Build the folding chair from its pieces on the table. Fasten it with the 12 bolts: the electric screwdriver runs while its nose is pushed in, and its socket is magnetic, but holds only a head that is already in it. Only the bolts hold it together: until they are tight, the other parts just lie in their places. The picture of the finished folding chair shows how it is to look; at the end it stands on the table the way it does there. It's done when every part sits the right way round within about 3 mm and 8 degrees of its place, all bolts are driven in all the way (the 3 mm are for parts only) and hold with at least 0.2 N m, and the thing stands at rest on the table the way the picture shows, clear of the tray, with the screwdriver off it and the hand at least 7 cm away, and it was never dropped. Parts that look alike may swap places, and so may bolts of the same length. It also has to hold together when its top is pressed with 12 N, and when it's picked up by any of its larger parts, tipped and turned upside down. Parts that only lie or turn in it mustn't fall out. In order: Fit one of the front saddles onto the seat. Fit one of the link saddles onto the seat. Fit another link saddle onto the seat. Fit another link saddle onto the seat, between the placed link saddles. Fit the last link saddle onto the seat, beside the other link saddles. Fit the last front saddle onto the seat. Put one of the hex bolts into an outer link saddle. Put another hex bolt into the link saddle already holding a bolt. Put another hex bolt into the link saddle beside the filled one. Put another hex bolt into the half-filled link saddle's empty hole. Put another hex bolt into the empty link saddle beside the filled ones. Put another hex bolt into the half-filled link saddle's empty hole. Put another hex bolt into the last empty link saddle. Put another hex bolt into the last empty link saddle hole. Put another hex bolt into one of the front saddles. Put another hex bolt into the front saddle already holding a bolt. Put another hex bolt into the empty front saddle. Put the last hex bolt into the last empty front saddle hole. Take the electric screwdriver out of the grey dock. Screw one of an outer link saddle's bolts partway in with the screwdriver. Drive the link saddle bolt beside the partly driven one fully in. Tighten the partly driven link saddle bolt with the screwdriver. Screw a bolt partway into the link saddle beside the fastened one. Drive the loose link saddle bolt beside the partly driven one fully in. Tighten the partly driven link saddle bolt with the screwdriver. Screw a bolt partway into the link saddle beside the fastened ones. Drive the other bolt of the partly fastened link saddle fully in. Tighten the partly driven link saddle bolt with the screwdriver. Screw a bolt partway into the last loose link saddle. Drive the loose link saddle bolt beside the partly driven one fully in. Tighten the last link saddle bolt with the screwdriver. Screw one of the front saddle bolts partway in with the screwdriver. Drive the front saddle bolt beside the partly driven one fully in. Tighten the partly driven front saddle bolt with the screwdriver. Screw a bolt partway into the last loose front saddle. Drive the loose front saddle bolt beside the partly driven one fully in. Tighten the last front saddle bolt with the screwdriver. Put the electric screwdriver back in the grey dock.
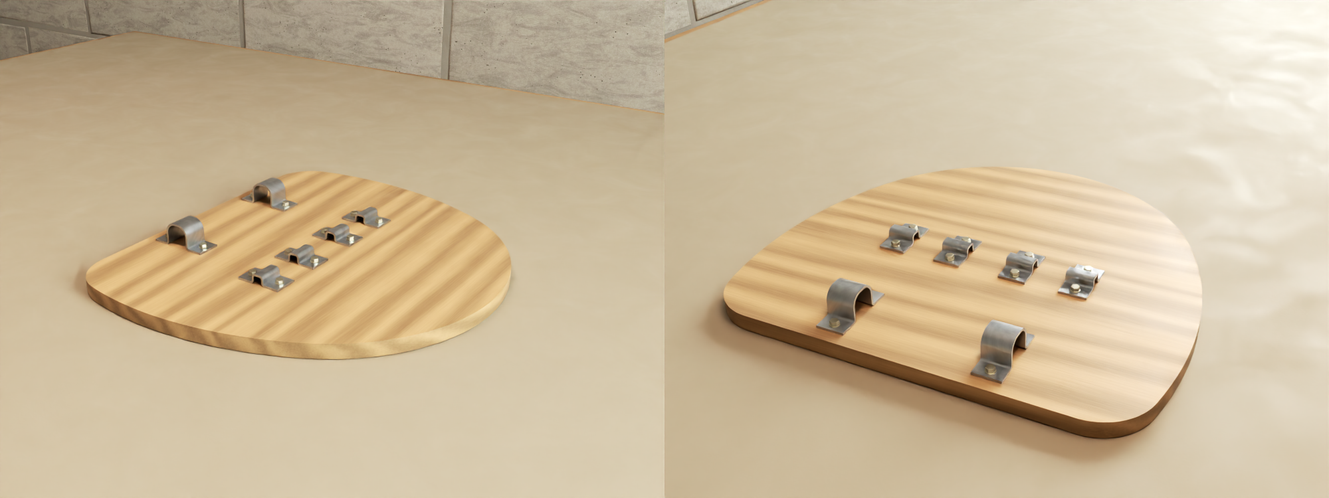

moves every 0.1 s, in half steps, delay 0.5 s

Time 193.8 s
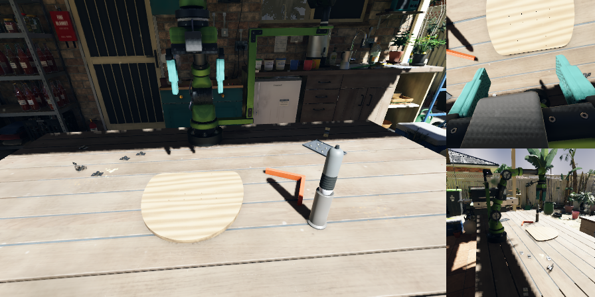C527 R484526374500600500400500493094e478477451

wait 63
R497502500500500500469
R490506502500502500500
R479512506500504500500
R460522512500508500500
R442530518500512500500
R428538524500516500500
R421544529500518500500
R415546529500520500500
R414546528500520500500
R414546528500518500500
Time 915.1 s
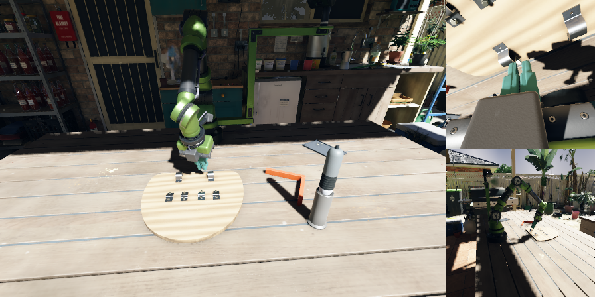C527 R481591392515593532410499544006e479486432

R474500490495588514500
R474502488499588513500
R474500488502588513500
R474500488502588513500
R475500489504588511500
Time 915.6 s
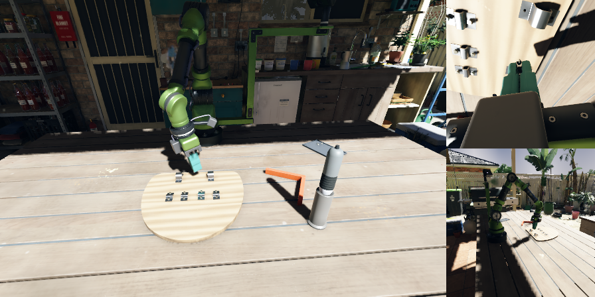C527 R475591390517598506470500595006e480481441

R475502492505590510500
R475502492506590508500
R477500493508590507500
R478502491509586505500
R480504493510580504500
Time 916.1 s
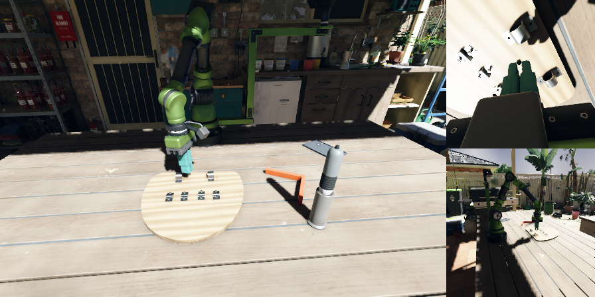C527 R468591386506600497549500587006e485481442

R484510494509564502500
R488518495504544501500
R493522499502522501500
R496522502502508501500
R499520502
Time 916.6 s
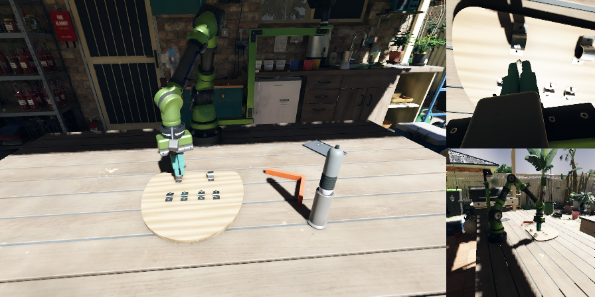C527 R462592384500600503597499525006e492486436

R501514498
R501508498
hold
hold
hold
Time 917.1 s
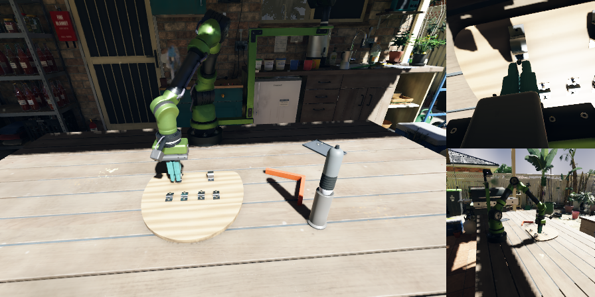C527 R460597384500600505600500504006e494490430

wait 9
R500502500
R503506500
R504508501
R502508501
R500506500
hold
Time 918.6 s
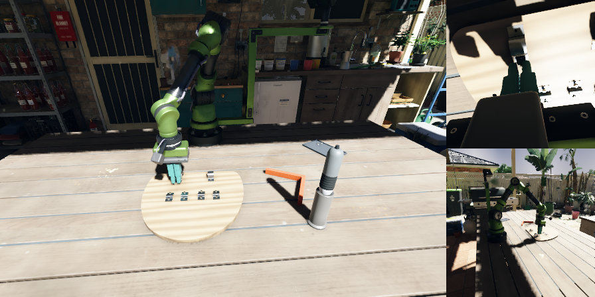C527 R460598384500600505600500504006e494490429

hold
R499502502
hold
R500502503
hold
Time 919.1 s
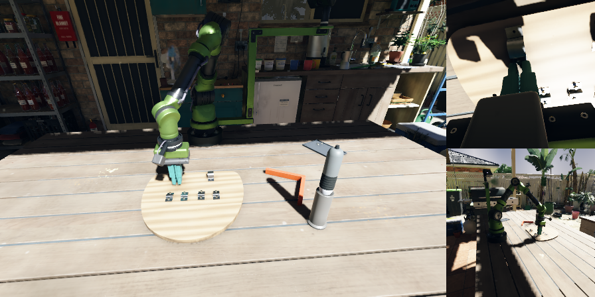C527 R461599384500600506600500504006e495491429

R500502503
hold
hold
R500502500
hold
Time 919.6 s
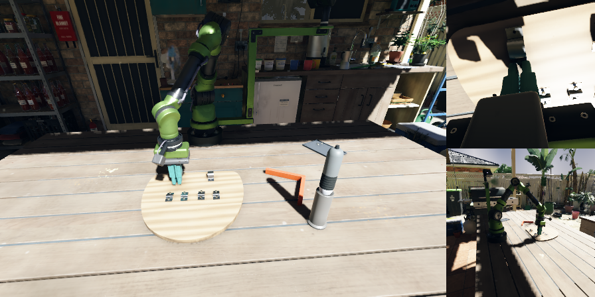C527 R461599384500600505600500504006e495491429

R502502501
R501502498
R500502497
R498502496
R498502499
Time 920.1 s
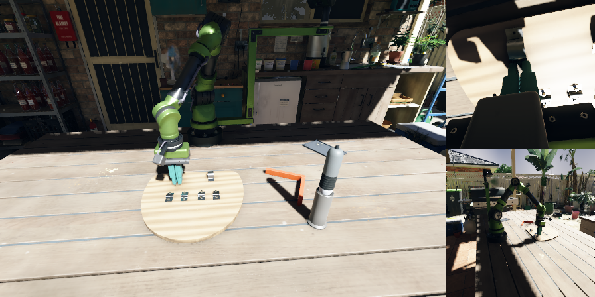C527 R461600384500600505600500504006e495491429

R497504500
R497504503
hold
R499502504
hold
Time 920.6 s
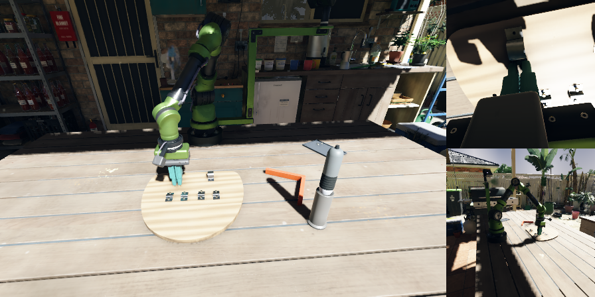C527 R461600384500600505600500504006e495491428

R500502503
hold
R502502501
R500502500
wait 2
R499502502
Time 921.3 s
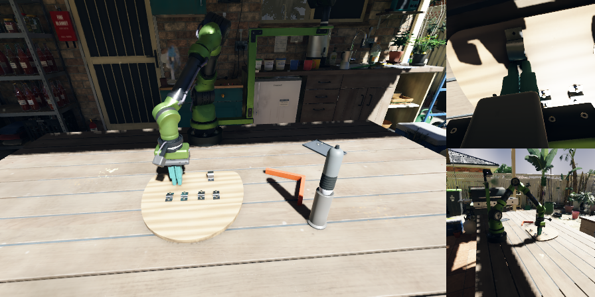C527 R461600384500600505600500504006e495491429

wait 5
R499502502500500500500
hold
hold
R500502503
hold
R500502500
hold
R498502499
R497502500
hold
R496502502
hold
R497502503
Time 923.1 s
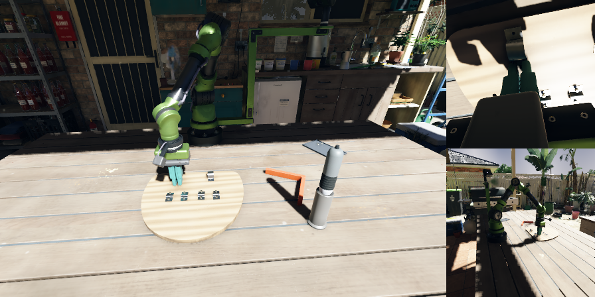C527 R461600384500600505600499504006e495491428

hold
R499502504
R500502503
hold
R499502502
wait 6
